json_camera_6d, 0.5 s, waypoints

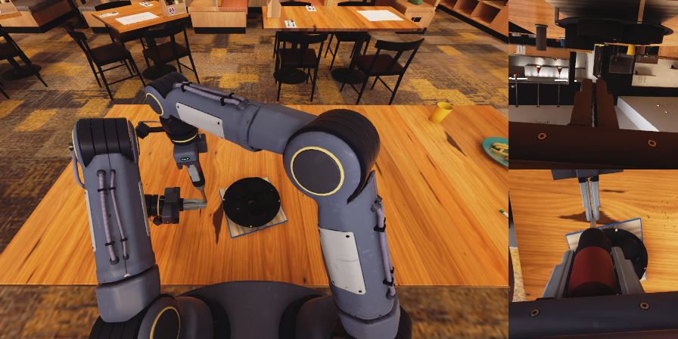R -159 2 567, -1 64 77, -17 -76 63, 37. L -173 116 700, 95 2 30, -19 -76 63, 2. Base. Head 0 50. Camera 729, 0 -64 -77
{"right": {"position": [-0.159, 0.002, 0.567], "rotation": [-0.986, 0.124, -0.115, -0.168, -0.759, 0.629], "gripper": 0.037}, "left": {"position": [-0.173, 0.116, 0.700], "rotation": [-0.238, 0.654, 0.718, -0.186, -0.756, 0.627], "gripper": 0.002}, "base": [0.000, 0.000, 0.000], "head": [0.001, 0.878]}

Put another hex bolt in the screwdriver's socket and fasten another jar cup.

{"right": {"position": [-0.159, -0.003, 0.561], "rotation": [-0.986, 0.122, -0.116, -0.168, -0.758, 0.630], "gripper": 0.001}, "left": {"position": [-0.173, 0.115, 0.700], "rotation": [-0.236, 0.654, 0.718, -0.187, -0.756, 0.627], "gripper": 0.005}, "base": [0.000, 0.000, 0.000], "head": [0.000, 0.878]}
